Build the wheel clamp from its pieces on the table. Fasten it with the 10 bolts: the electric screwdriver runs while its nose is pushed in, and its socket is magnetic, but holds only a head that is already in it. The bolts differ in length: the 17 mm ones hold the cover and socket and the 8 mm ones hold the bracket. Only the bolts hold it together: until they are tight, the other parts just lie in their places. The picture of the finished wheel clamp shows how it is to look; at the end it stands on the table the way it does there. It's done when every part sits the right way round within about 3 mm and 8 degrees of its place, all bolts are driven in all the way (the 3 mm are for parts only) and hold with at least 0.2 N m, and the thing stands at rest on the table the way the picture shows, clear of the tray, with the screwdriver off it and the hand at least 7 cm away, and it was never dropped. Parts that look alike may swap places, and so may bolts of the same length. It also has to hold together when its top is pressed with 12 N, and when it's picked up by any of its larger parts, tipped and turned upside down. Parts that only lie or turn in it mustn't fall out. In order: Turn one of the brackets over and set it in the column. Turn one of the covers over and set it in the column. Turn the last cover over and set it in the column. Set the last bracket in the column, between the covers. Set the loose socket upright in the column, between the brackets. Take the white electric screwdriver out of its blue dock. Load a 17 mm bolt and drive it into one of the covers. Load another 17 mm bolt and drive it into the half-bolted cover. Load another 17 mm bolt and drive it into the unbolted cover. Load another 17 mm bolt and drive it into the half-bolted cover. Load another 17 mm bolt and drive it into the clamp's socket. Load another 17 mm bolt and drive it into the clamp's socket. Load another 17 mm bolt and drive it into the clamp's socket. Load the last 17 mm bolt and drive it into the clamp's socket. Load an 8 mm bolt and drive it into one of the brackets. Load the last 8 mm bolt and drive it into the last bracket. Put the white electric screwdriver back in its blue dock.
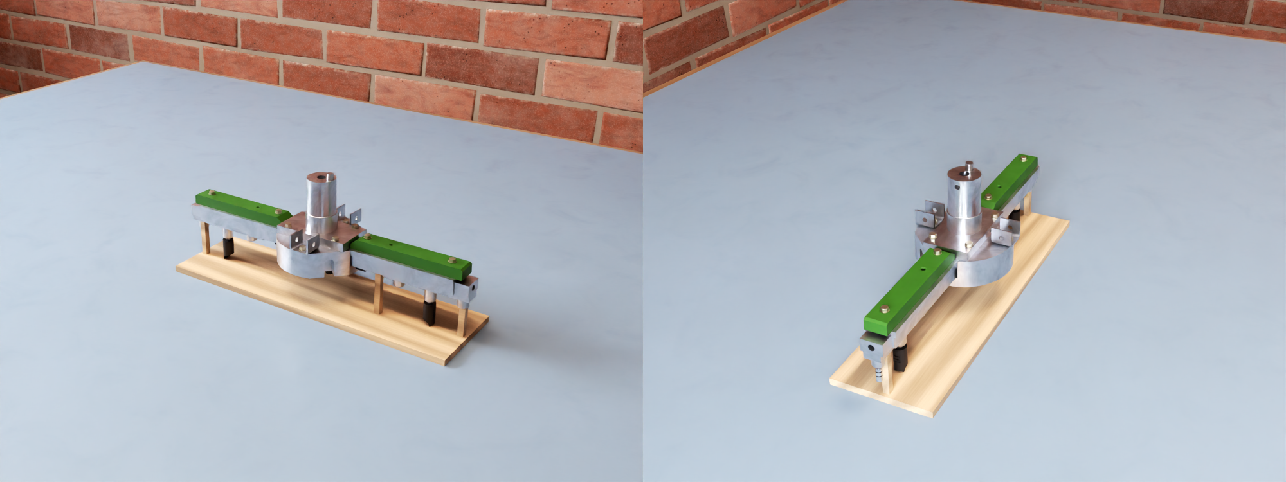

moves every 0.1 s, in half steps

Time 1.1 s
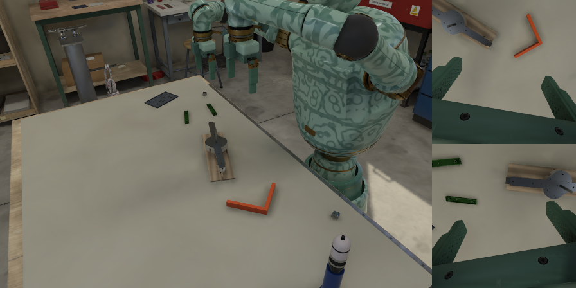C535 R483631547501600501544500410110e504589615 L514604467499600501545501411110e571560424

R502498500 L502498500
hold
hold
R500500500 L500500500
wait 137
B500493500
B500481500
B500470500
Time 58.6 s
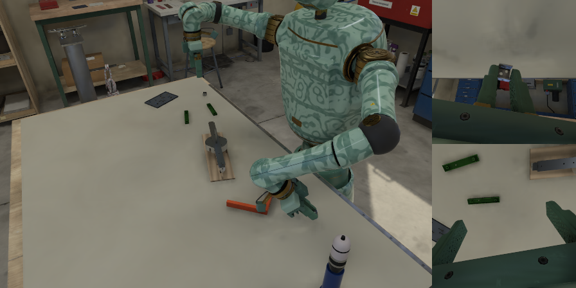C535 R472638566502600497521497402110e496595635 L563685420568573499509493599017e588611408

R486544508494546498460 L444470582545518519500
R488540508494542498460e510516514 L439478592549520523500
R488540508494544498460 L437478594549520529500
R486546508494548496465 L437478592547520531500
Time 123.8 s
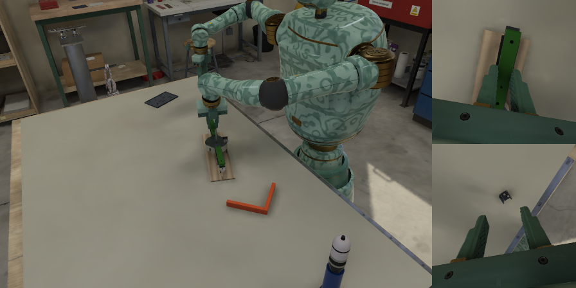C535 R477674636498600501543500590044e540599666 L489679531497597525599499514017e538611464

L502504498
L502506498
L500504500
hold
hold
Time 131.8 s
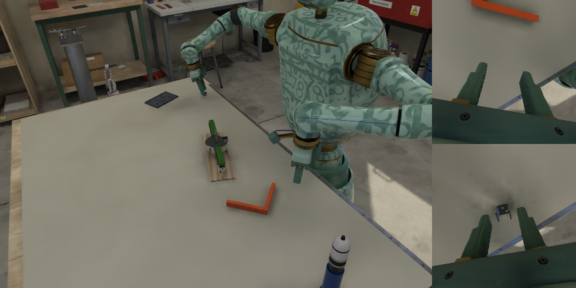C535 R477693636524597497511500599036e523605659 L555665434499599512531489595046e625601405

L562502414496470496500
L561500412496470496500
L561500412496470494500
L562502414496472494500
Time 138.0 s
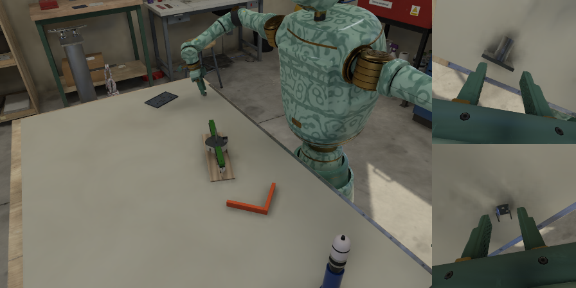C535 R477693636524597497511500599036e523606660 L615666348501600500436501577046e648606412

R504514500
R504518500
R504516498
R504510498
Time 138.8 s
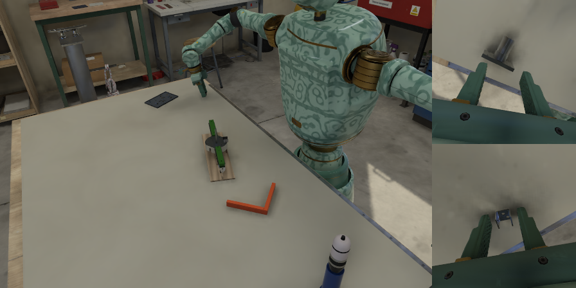C535 R478697636524597497512500599031e522607659 L615666348501600500436501577046e648606412

hold
hold
hold
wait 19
R502484498 L502500500500512500500
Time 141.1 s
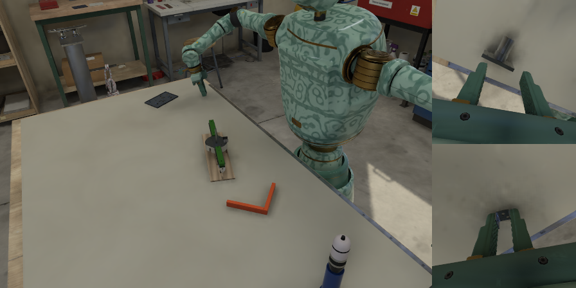C535 R478697636524597497512500599019e522607659 L615666348501600500437501577046e648606412

R500462496 L502500500500526500500
R501452476500498500500 L502498500500534500500
R503454448500496500500 L502498502500532500500
R504464422500496500500 L502500502500522500500
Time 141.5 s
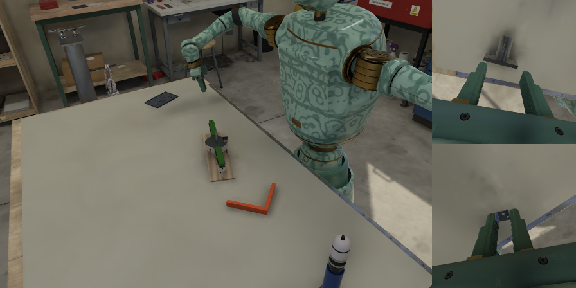C535 R479687628524597498510500599019e524605660 L615666348501600499456501590046e649606412

R505474406500496500500 L500500500
R505480400500494498500
R507482400498494498500
R507482400498494500500
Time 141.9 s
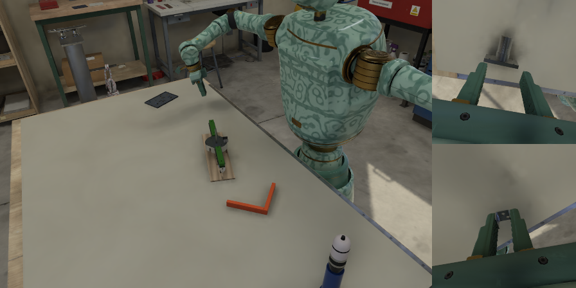C535 R480683607524597499506500600019e517608656 L615666348501600499458501591046e649606412

R507482400
R505482400500496500500
R507484400498494498500e445512452
R507482402498494498500
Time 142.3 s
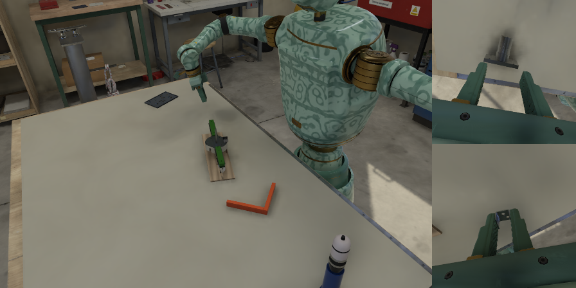C535 R481679585525597499502500600019e505611647 L615666348501600499458501591046e649606412

R505480402500494500500
R507480402500494500500
R505482402498496500500
R505480400498496500500
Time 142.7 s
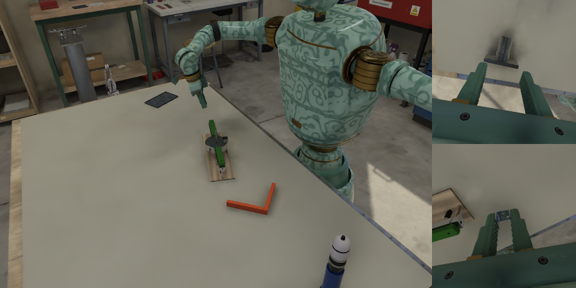C535 R482675563525597500498500600019e494613633 L615666348501600499458501591046e649606412

R505480400498494500500
R505480400
R507482402500496500500
R507482402500494500500
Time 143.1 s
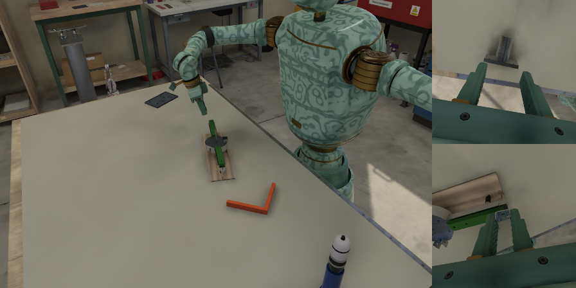C535 R483671541525597502494500600019e485614614 L615666348501600499458501591046e649606412

R507482400498494500500
R507482400498494500500
R507480402498496502500
R507484404498496502500
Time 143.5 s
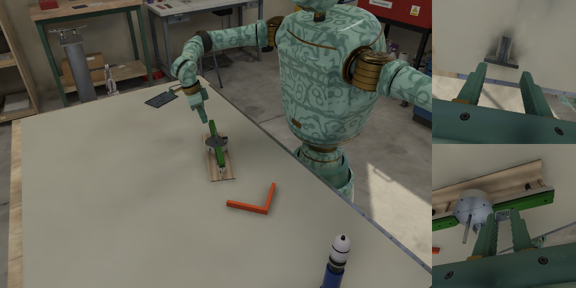C535 R484667520525597502490500600019e481613593 L615666348501600499458501591046e649606412

R505486404498494500500
R504504422
R504528446498498502500
R501544474
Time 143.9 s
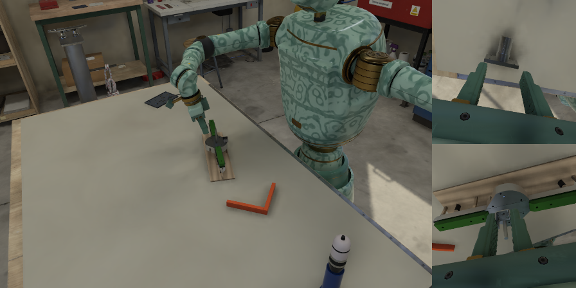C535 R485670504525597503487500599019e482613575 L615666348501600499458501591046e649606412

R500548494
R500546502
R500540502
R500526502
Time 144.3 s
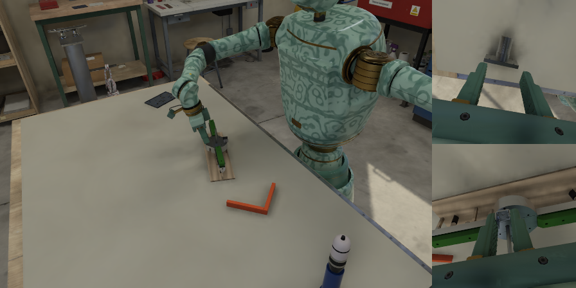C535 R485679504525597502487501599019e483619574 L615666348501600499458501591046e649606412

R500510502
hold
hold
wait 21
R502502502500498500500
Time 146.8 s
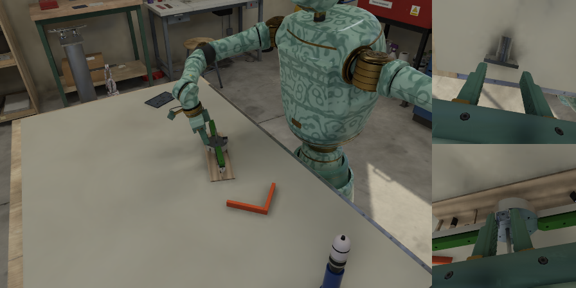C535 R485680504525597502487501599019e484620574 L615666348501600499458501591046e649606412

R502502504500496498500
R502502502
hold
R502504500
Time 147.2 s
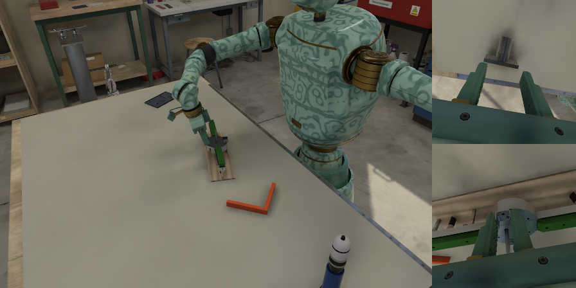C535 R485680505526597503486501599019e484620574 L615666348501600499458501591046e649606412

R500506502
R500504502
hold
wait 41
R500500500500500502515
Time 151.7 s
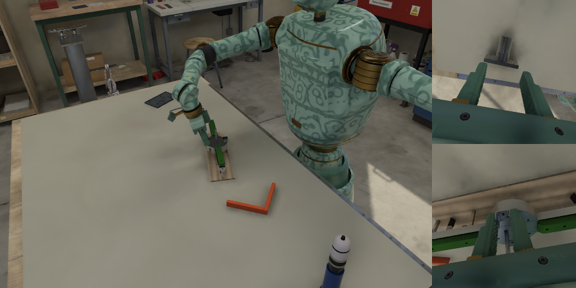C535 R485681505526597503486501599019e484620574 L615666348501600499458501591046e649606412

R500500500500500502508
hold
hold
hold
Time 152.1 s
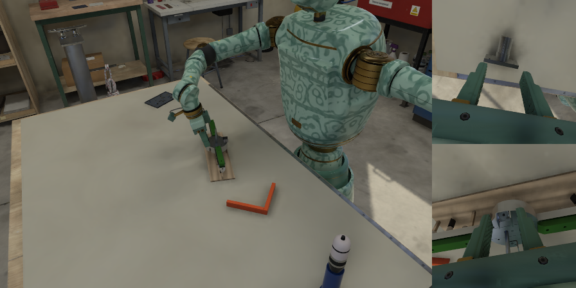C535 R485681505525597503486501599031e484620574 L615666348501600499458501591046e649606412

hold
R500486500 L502508500500500496500
R496462500 L504524502502500492500
R494448500 L502542502504500488500
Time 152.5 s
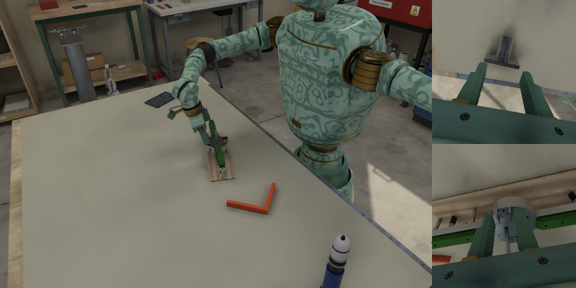C535 R485678505525597503486501599027e483618574 L615668348504600500458502591046e648606412

R494448500 L502556502506500486500
R496462500 L502558502504500488500
L504550502502500494500
R500496502 L504538502
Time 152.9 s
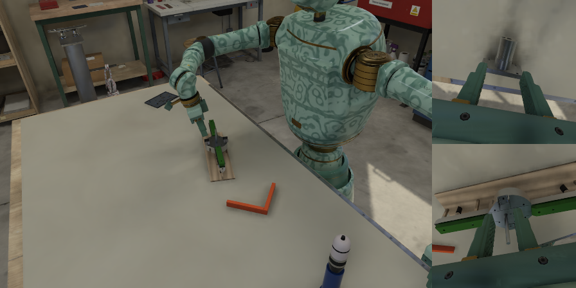C535 R484670504525597503486501599027e483613574 L616680349512599504458502591046e641607409

L502532502
L500522502
L502508500
hold
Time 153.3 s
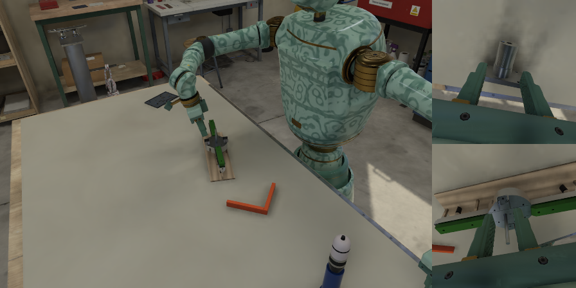C535 R484670505525597503486501599027e483613574 L616686349512599504458502591046e640608408

hold
hold
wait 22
L502508502
L502520502
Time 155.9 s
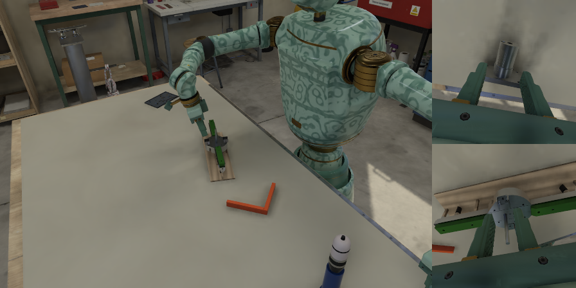C535 R484670505525597503486501599027e483613574 L616686349512599504458502591046e640608408

L504530502
L504532502500502500500
L504528502
L502520500
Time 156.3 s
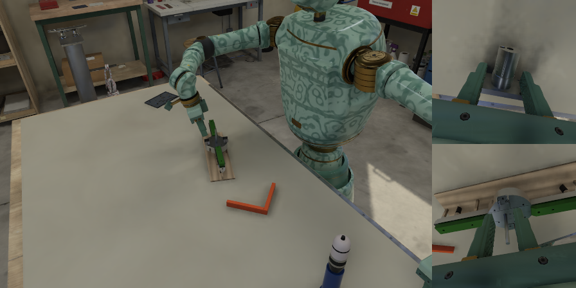C535 R484670505525597503486501599027e483613574 L617693349512599504458502591046e638610408

L502512500
hold
L500500502
L500500502500500500460
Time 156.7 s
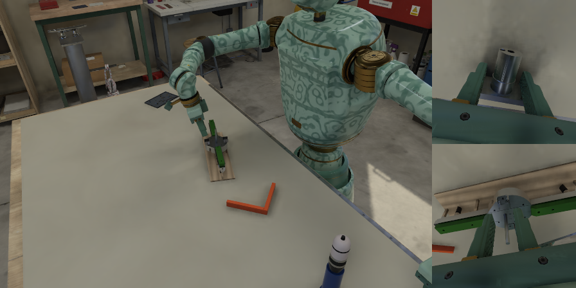C535 R484670505525597503486501599027e483613574 L617695349512599504458502591046e637610407

L500498500500500500460
L502498500500500500463
hold
hold
hold
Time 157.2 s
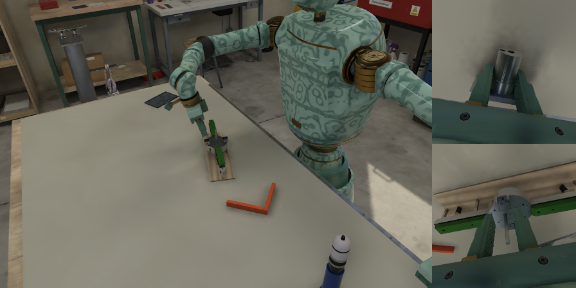C535 R484670505525597503486501599027e483613574 L617695349512599504458502591029e637610407

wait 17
R502496502498500500500 L500496502
R512480502486498500500 L500478502
R526460505470494499500 L496458506
R540438511452488501500 L481450527504506502500
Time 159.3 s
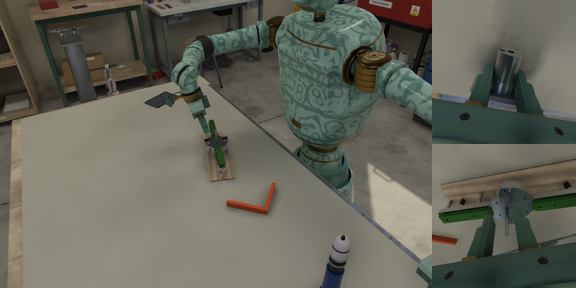C535 R486666505525597493484512598027e482614581 L616690349512599504458502591029e639609408

R550420513440486500512 L464456553508512504500
R556408516432486500500 L450466571510516508500
R558408514432484500500 L442478580514518510500
R554430504442486498500 L440482586514520510500
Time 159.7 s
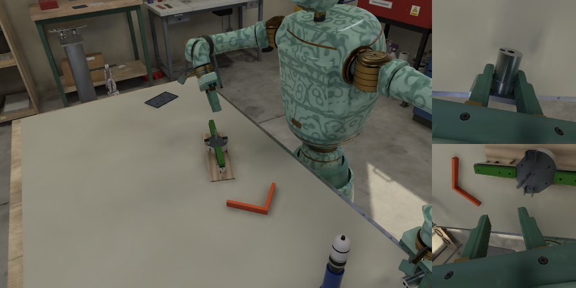C535 R498647507526583452473555579039e483621603 L606683363508599509469494595029e647607411

R548460489454490497500 L440484586514520510500
R535490481472494497500 L438484584514520510500
R521512477e508530488 L438482586514520510500
R511514482498498500500 L437482588514520512500e502506500
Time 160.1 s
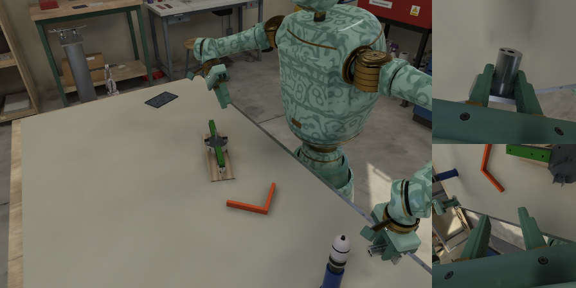C535 R505643503530571436470570564039e486629607 L593679382503599517485484597029e649606413

Re502506494 L440482586514520512500
L440482586514520512500e492504496
R502498502 L438480586512520514500
L438482586512520514500
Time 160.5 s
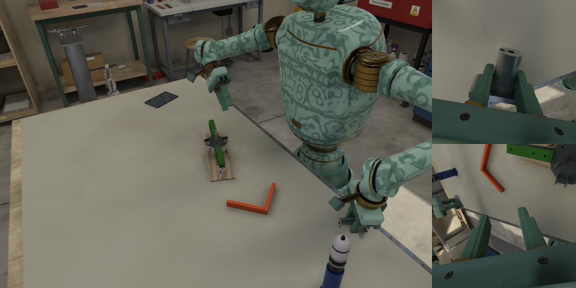C535 R506644503530571436469570564039e486630606 L580676400497597525501475597029e648607412

L436480584512518514500
L438482586512518514500
L437482588512520514500
L435482588512520516500e462494485
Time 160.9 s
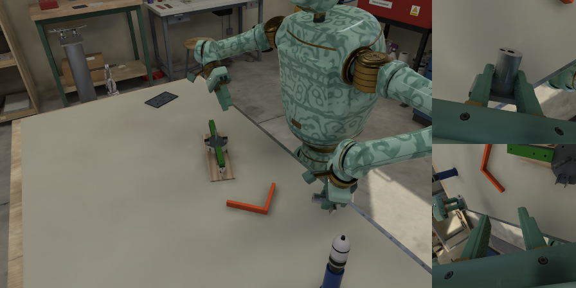C535 R506644503530571436469570564039e486630606 L567672419492594533518469593029e642607409

L435480588510518516500
L439480588510518516500
L440482586510518516500e450498485
L436480586509518518500
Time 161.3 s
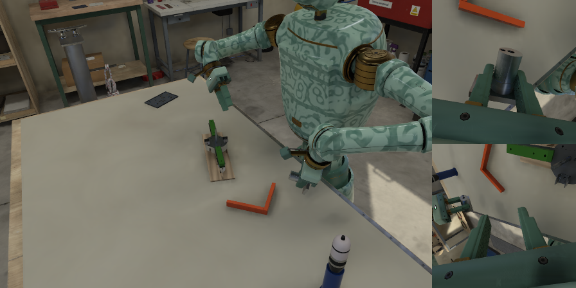C535 R506644502530571436469570564039e487629606 L554668437486590541535466587029e632606406

L436480586509516518500
L438482586509516518500e432498488
L438480584507516518500
L436478584507516518500
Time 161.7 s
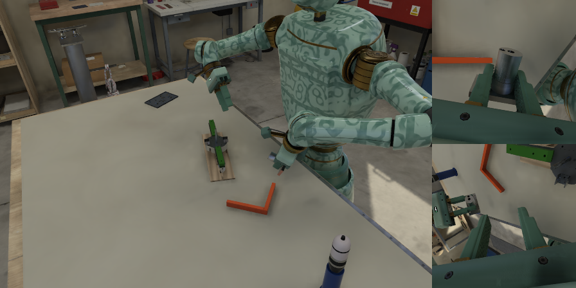C535 R506644502530571436469570564039e486630606 L540664455480586547550467580029e618606404

L438478586507516520500
L440480586507516520500
L440480586507516520500
L438480584507516520500
